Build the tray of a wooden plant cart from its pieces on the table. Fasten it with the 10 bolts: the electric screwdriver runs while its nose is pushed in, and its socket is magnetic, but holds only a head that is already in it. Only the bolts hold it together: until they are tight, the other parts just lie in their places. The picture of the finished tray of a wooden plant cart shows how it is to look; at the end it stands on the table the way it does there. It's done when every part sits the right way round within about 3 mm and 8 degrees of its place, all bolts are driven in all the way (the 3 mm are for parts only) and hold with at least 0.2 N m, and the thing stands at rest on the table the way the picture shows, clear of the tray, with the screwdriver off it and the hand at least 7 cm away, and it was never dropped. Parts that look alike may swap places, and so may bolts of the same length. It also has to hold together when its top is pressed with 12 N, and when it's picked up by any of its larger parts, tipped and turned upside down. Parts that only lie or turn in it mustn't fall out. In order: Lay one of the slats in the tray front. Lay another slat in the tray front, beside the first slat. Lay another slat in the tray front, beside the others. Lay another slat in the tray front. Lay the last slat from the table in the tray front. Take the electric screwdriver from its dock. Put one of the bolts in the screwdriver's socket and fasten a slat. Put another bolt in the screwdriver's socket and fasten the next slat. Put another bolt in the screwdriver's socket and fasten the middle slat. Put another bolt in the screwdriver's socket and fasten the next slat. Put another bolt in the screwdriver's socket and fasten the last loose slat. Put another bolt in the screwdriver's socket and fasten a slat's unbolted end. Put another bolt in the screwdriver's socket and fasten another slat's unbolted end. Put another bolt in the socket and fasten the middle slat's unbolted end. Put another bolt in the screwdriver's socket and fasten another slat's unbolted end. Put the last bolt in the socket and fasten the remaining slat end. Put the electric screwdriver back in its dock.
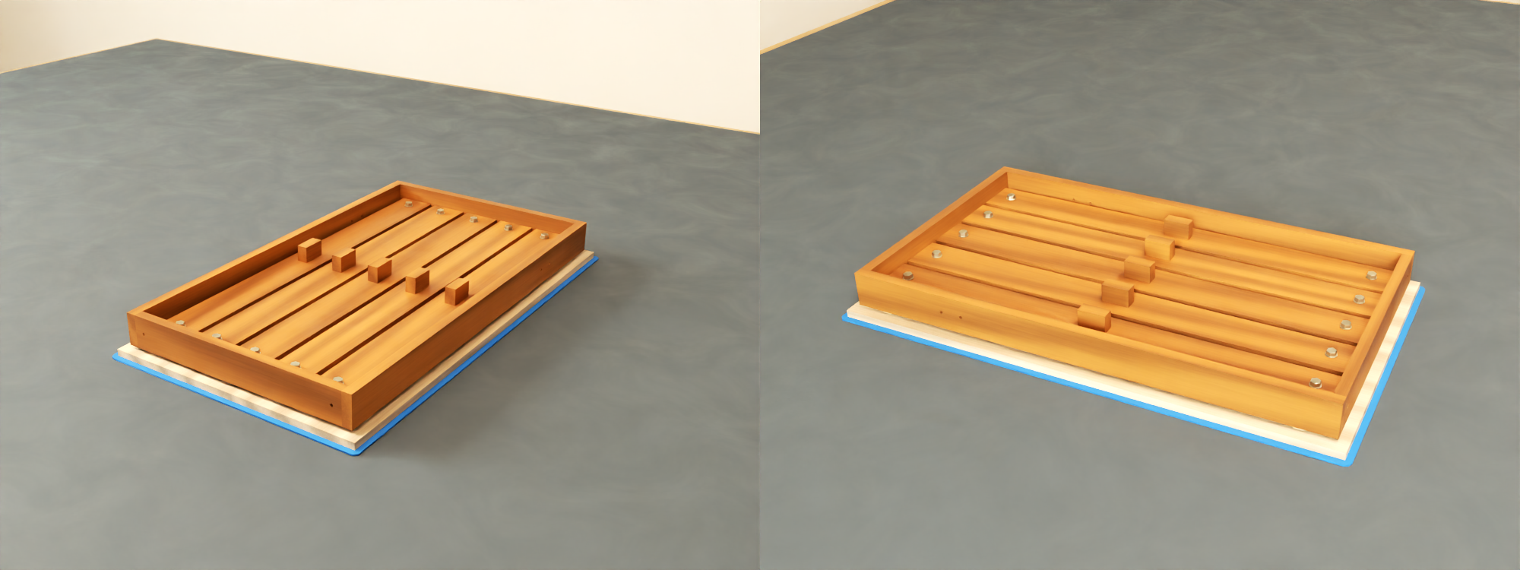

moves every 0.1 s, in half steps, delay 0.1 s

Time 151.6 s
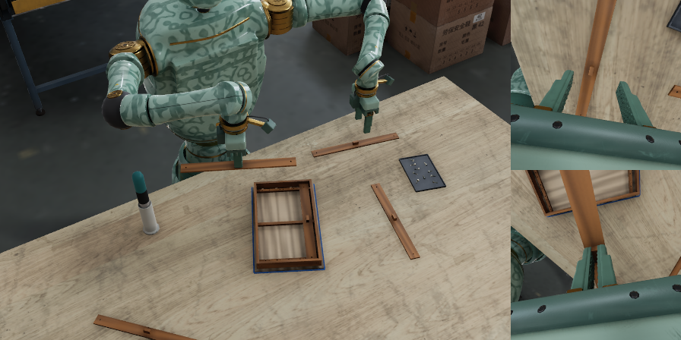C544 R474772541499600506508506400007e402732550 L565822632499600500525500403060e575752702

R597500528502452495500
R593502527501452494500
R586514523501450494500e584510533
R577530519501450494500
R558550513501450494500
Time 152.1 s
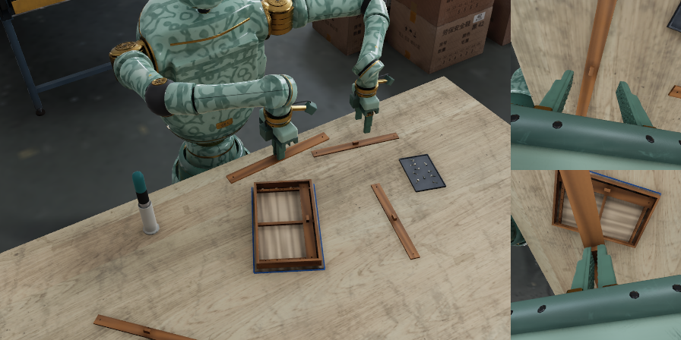C544 R499774548499600508553507415007e428730558 L565822632499600500525500403060e575752703

R540566509501448494500
R522586505501448494500
R513596501500448496500
R506600501502448496500
R505600502502450495500
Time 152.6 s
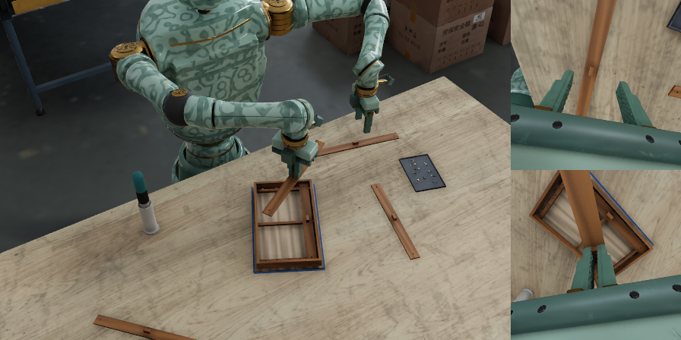C544 R507796549499600508587505452007e437741561 L565822632499600500525500403060e575753703

R504600502501452494500
R502596501500454496500
R500582500500462496500
R499568502500468496500
R499548502499476497500
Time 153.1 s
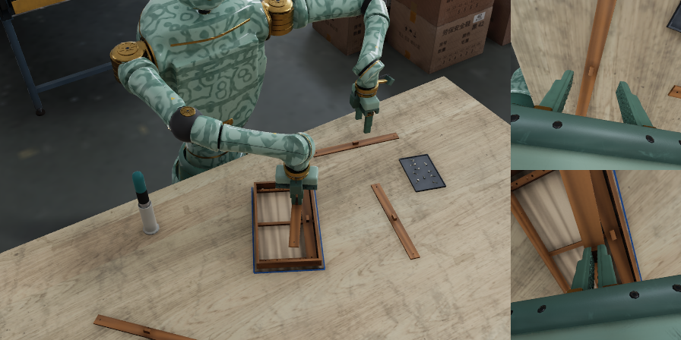C544 R508821549500600509600501492007e439756562 L565822632499600500525500403060e575753703

R502526501501486498500
R500510500500494500500
R500502500
hold
hold
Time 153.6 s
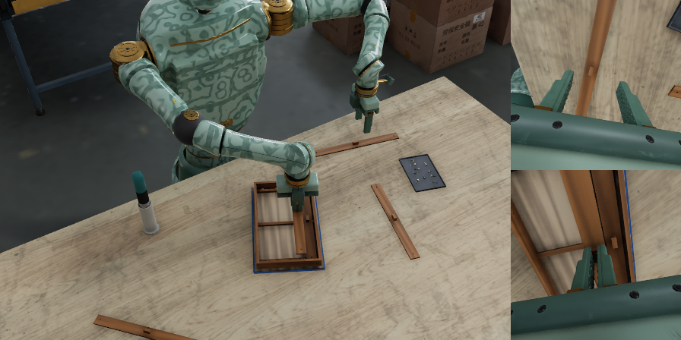C544 R508827549500600509600500502007e440760564 L565822632499600500525500403060e575753703

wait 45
R497502501
R496512500
R496520500
R498522499
R498522499
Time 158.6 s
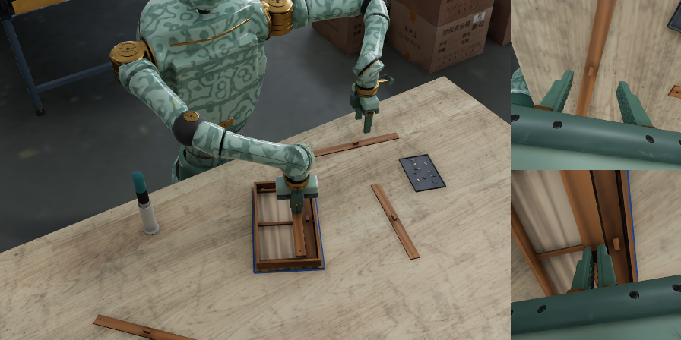C544 R508830549499600509600500502007e440761564 L565822632499600500525500403060e576753703

R499518497498500499500
R500512496e499514502
R500508496496500500500
R500508496494500499500
R501508498494500499500
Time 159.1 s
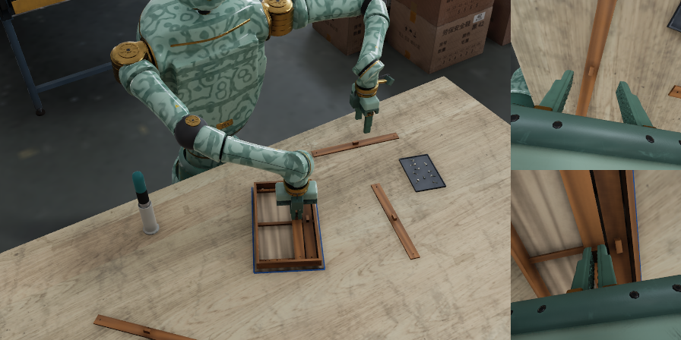C544 R508835548500600507600500502007e440765565 L565822632499600500525500403060e576753703

R498508499494500499500
R500508500494500499500
R500508500496500500500
R499508502496500500500
R497506501
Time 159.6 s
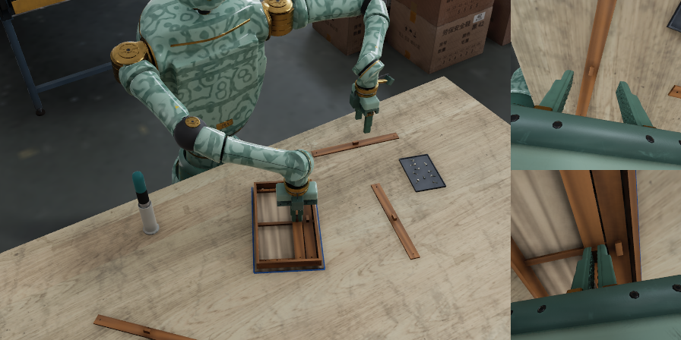C544 R508837548500600502600500501007e440766565 L565822632499600500525500403060e575753703

R497504501
R500502500
R500502500
R500502500500500500515
R500502500500500500512
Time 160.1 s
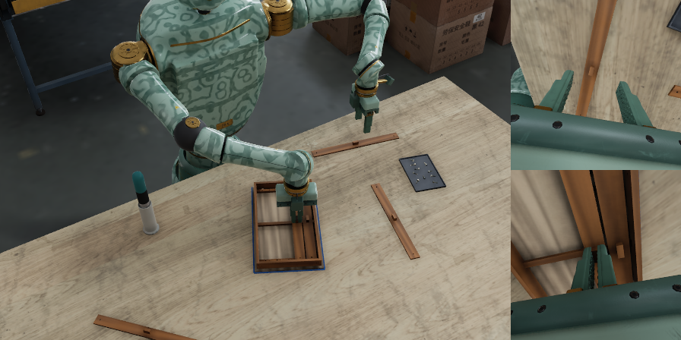C544 R508838548500600500600500502007e439766565 L565822632499600500525500403060e576753703

hold
hold
hold
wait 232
L499500502500500500482
R497494501 L497506501
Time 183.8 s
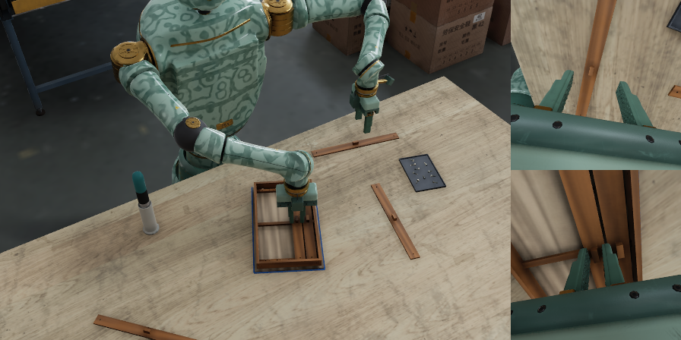C544 R508838548500600500600500502019e440766565 L565822632499600500525500403060e576753703

R497488501 L493516501500500500472
R499476497 L490530502
R497464497 L488548503
R488454492 L485554504
R476446485 L483554503
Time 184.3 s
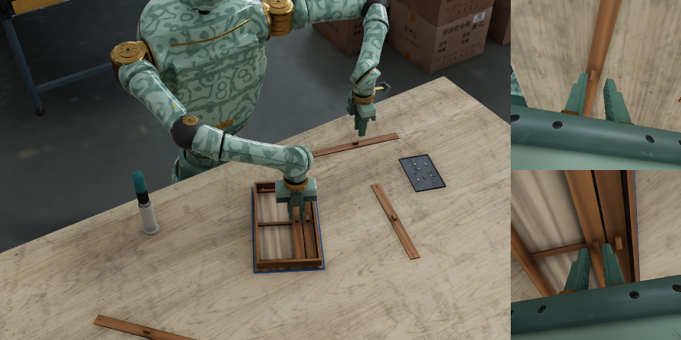C544 R507832548500600500600500502019e438763563 L562831632499600500526501403024e576755701

R461444476 L487546501
R446446469 L492536499
R437456460 L496524498
R427466454 L499514502
R422474449 L499506502
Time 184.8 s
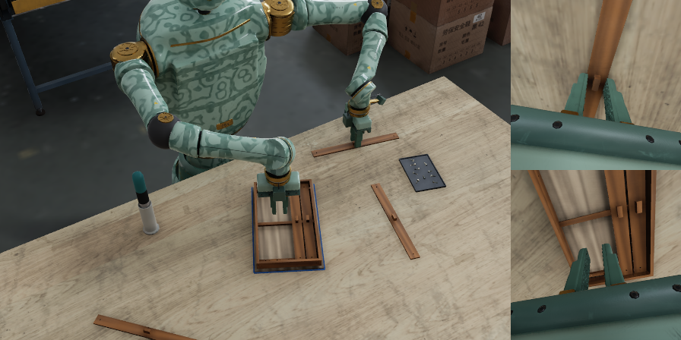C544 R494818539500600500600500502019e425754555 L560841632499600500526501403024e576758698

R419478446 L500502500500502500476
R420480444e429492481 L500500500
R421482447 L500498500500500500500
R429484453
R440484462
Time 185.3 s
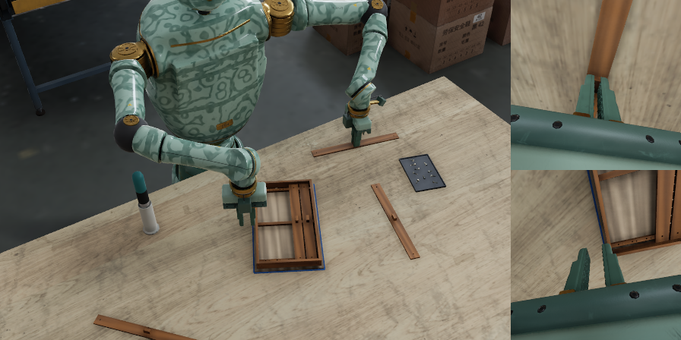C544 R472813525500600500600500502019e406750549 L560842632499600500525501403007e576759698

R455486473
R472488483
R486492492
R495496498
hold
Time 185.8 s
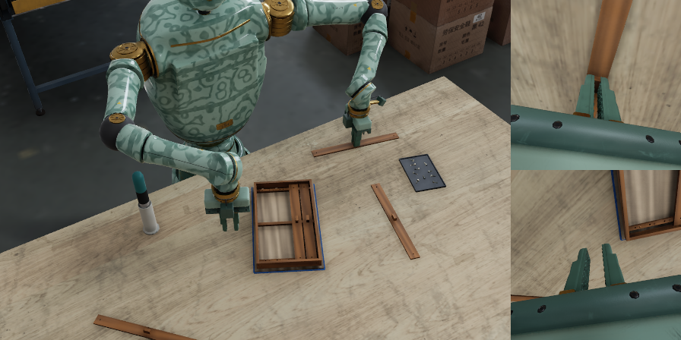C544 R463810519500600500600500502019e397748548 L560842632499600500525501403007e576759698

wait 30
L499498502
L499492502
L500484500
L500476500
L496466498500502500500
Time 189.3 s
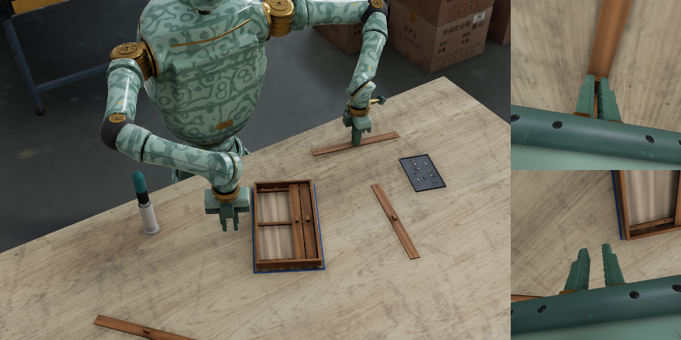C544 R463810519500600500600500502019e397747548 L560840632499600500525501403007e576758698

L492454490500510500500
L486448478500516500500
L476448465500524500500e508484468
L466452454498534499500
L456458441498540499500
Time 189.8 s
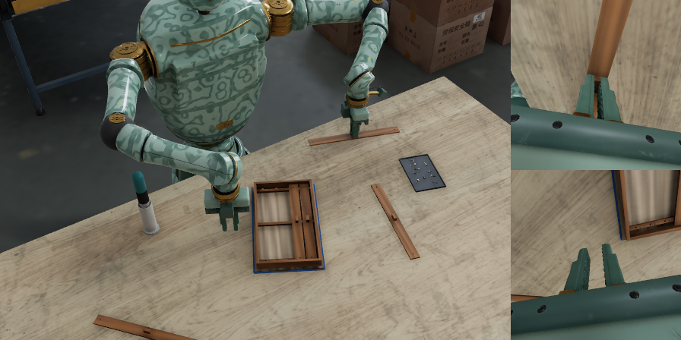C544 R463810519500600500600500502019e397748548 L557828628499600500513500401007e577755696

L451466429498544499500
L450476425498546499500
L447482423498546499500
L446488421496544500500
L445492418496546500500
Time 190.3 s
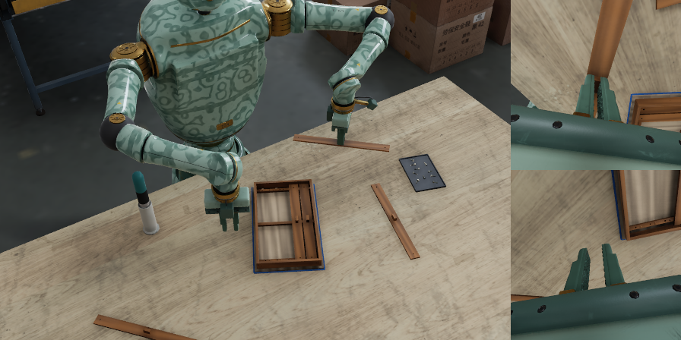C544 R463810519500600500600500502019e397747548 L544820609499600499471499404007e577754673

L443496417496546498500
L444498420496544498500
L443500422496544498500
L445502423496546498500
L446506421495546498500
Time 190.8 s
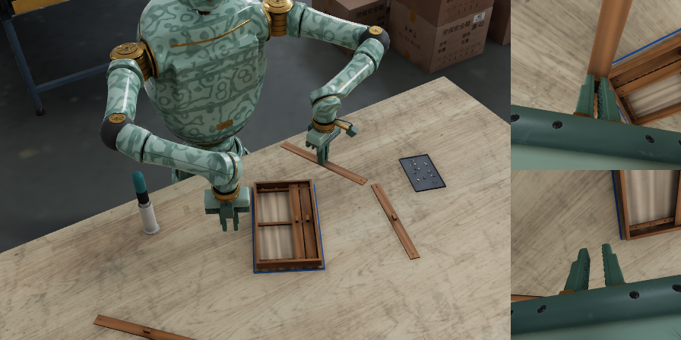C544 R463810519500600500600500502019e397747548 L528819586499600497433497426007e569757648

L446508421495546498500
L445510423495546496500
L445514423497544497500
L447516423496544498500
L449518429495542498500
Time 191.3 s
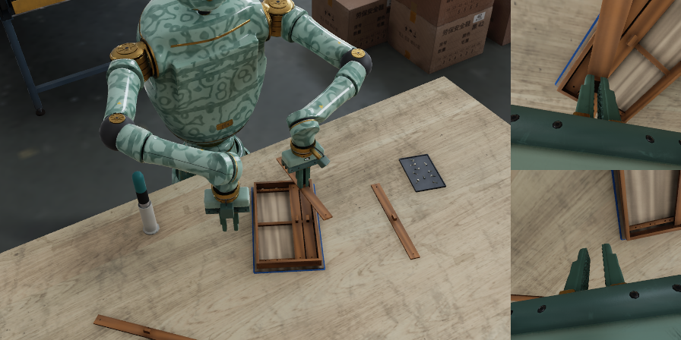C544 R463810519500600500600500502019e397747548 L512821564499600495407498462007e553762627

L455518438495536498500
L465516451495530498500
L475512467496522498500
L486510478498514499500
L496506489498506499500
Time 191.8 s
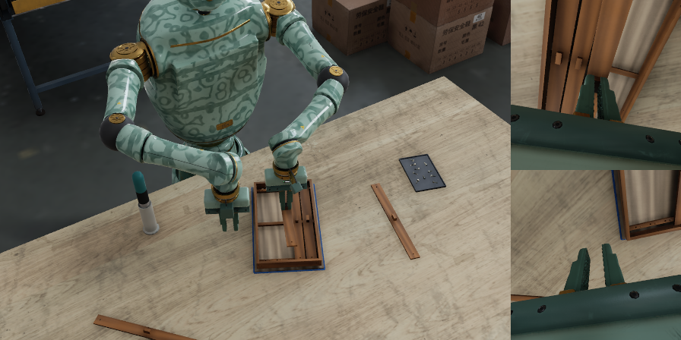C544 R463810519500600500600500502019e397747548 L500826549499600493400498494007e536767616

hold
hold
L499498502500500500500
hold
hold
hold
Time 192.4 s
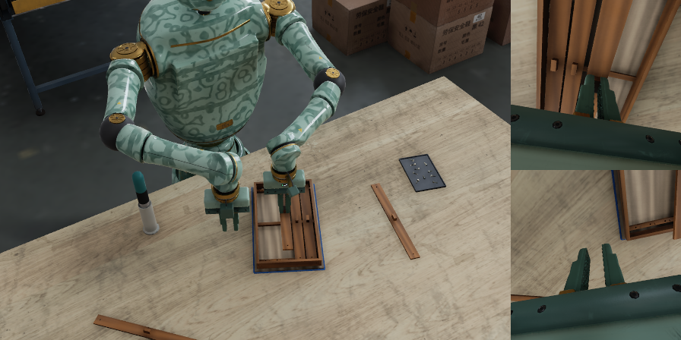C544 R463810519500600500600500502019e397748548 L500826548499600492400498497007e535767616

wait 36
L502506501501500498500
L502516501500502496500
L502524501
L501526503
L500522504e496504500
L500516504503500499500
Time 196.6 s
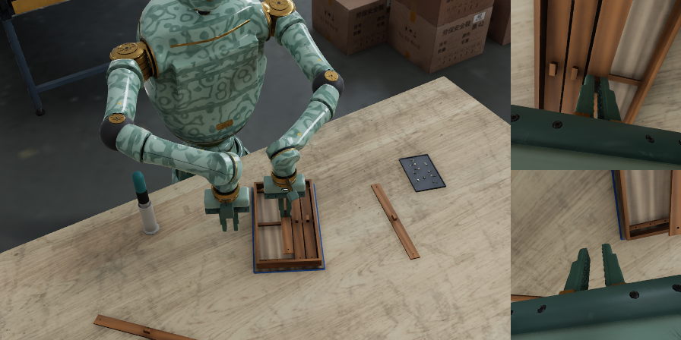C544 R463810519500600500600500502019e397748548 L500831548500600492400500498007e534770616

L500510504
L499510506504500500500
L501508503506498501500
L501508503506500501500
L499506502504500500500
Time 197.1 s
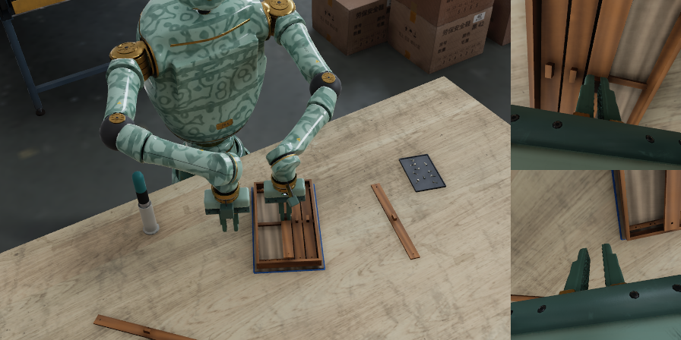C544 R463810519500600500600500502019e397747548 L500835548501600496400501497007e532770615

L499508502504500500500
L500508500504500500500
L500508500504500500500
L498506499
L500504500
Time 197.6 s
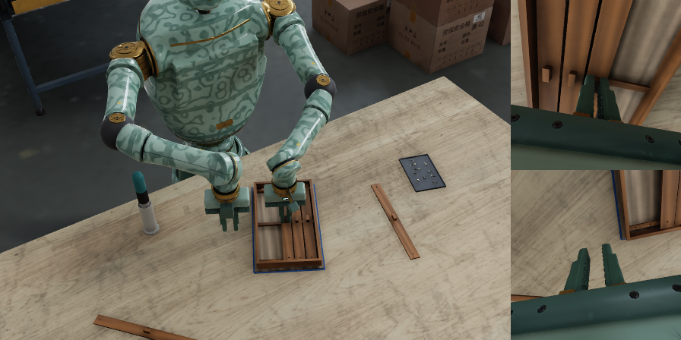C544 R463810519500600500600500502019e397747548 L500837548501600501400501498007e528771614

L500502500
L500502500500500500514
L500502500500500500512
L500502500
hold
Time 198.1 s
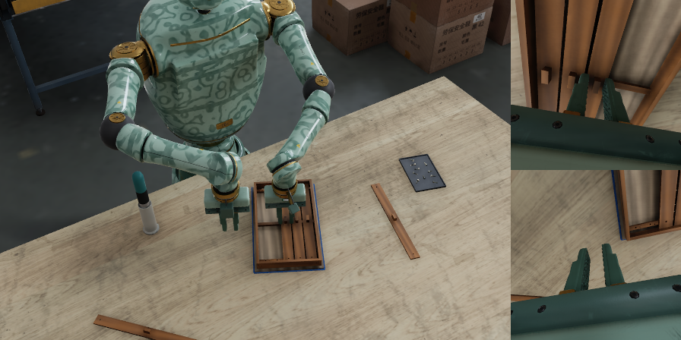C544 R463810519500600500600500502019e397747548 L500838548500600501400500498019e527772614

hold
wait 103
Re502476501
Re505458502
Re509458504
Re510460507
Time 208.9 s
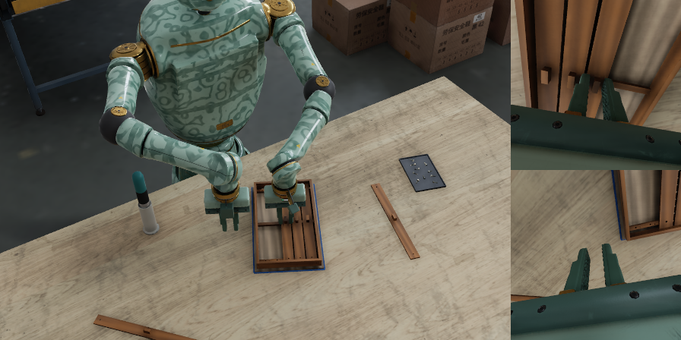C544 R463810519500600500600500502019e398743548 L500838548500600501400500498019e528772614

Re512462508
hold
hold
hold
hold
hold
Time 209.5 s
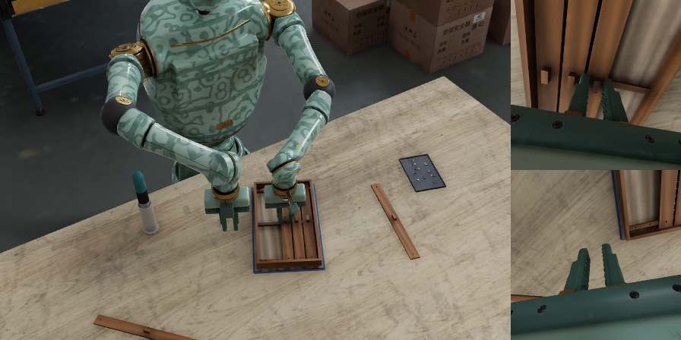C544 R463810519500600500600500502019e400736549 L500838548500600501400500498019e527772614

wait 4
R498500499500502500500
R492500494500510500500 L499494502
R483500490500522500500 L501486503
R471500482500536500500 L504472502500498500500
R459502475500550500500 L509462504
R449504468500564500500 L523452508500496500500
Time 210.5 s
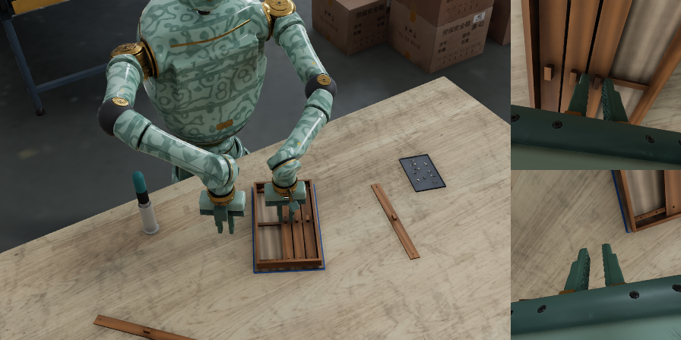C544 R459810516500600500599500485019e398736549 L501835548500600501400500497019e529770614

R440506462500576500500 L536448512500492500500
R437506459500580500500 L554448518500490500500
R434504457498582499503 L567452521500488500500
R434504457497582501500e468502503 L575460523500486500500
R433506459499582502540 L583468526502486501500
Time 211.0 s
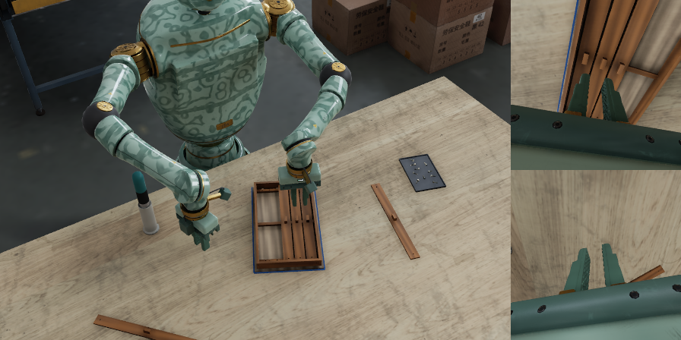C544 R443812506501600500565500424019e387739549 L512822551500600500401500490019e541763618

R433510459500582500540 L587478526501486503500
R435516460500582500540 L590488525500486500500
R439520459500580500540 L592492524500486500500
R446522465500576500521 L591494526500486500532
R454524471497566501500 L592498528502486501500e536494536
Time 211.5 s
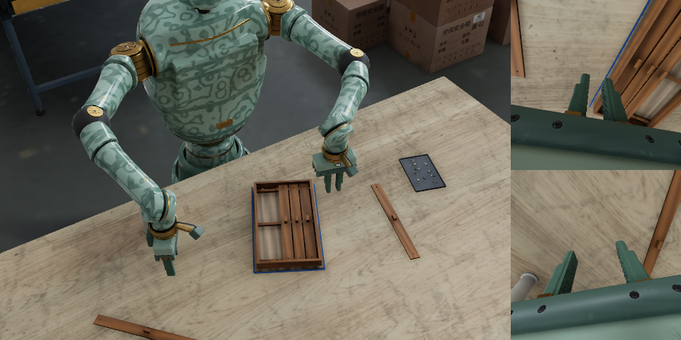C544 R425816494501600501491501400059e381742549 L537816558500600500403500476019e554760629

R462522476497554501500 L592498530500486500536
R476518485500538500500 L590498529500488500500
R486512492500524500500 L588498529500488500500
R493506497499512502500 L588504529500486500500
R498500499 L587508526500486500500
